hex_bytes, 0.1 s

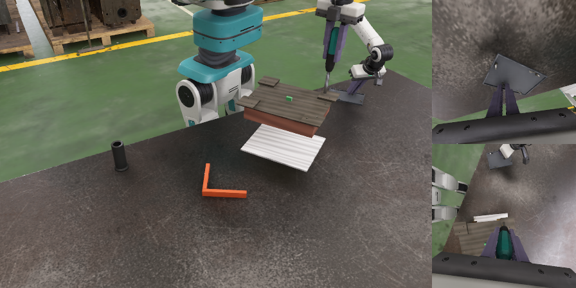R 359 480 1112, 2 100 2, 72 0 -69, 27. L 581 782 1448, -11 86 49, -98 0 -21, 8. Base. Camera 802, 0 59 81, 100 0 0

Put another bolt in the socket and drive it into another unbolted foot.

800800800800800800FFF800800800800800800EA1800800800
